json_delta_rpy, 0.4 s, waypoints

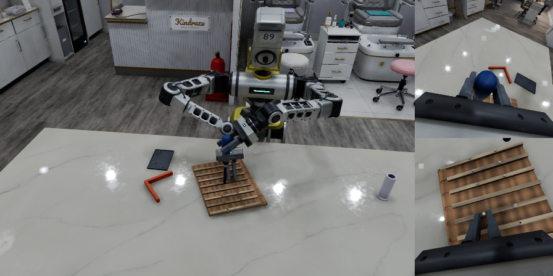R 457 -101 34, 51 18 -84, 35 -94 1, 14. L 575 -136 276, 35 -78 -53, -91 -41 0, 34. Base. Camera 1492 -57 940, -82 -12 -57, -15 99 0

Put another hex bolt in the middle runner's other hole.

{"right": {"position": {"x": -0.4, "y": -1.0, "z": 5.4}}, "left": {"position": {"x": -7.8, "y": -4.5, "z": -3.3}, "rotation": {"roll": -0.1, "pitch": -0.1, "yaw": 0.2}, "grip": 0.00}, "base": {"forward": -0.1, "left": 0.0, "turn_left": 0.0}}
